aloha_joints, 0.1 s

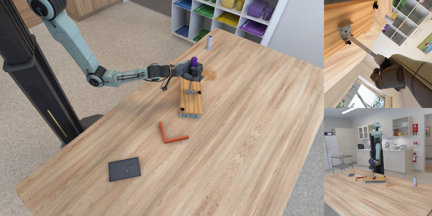R joints 32 12 101 43 -34 -131, 707 -321 227, 69 -72 -5, 72 69 -6, 0, tips 44 76 123, 27 49 77, 7 48 77, -14 45 71. Torso joints 607. Base. Camera 229 -986 945, 21 59 -78, 94 -34 0
[0.560, 0.201, 1.755, 0.748, -0.594, -2.280, 0.00, 0.044, 0.076, 0.123, 0.027, 0.049, 0.077, 0.007, 0.048, 0.077, -0.014, 0.045, 0.071, 0.607, 0.000, 0.000, 0.000]

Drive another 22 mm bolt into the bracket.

[0.561, 0.202, 1.755, 0.743, -0.600, -2.270, 0.00, 0.044, 0.077, 0.123, 0.028, 0.056, 0.070, 0.006, 0.056, 0.073, -0.013, 0.047, 0.068, 0.607, 0.000, 0.000, 0.000]
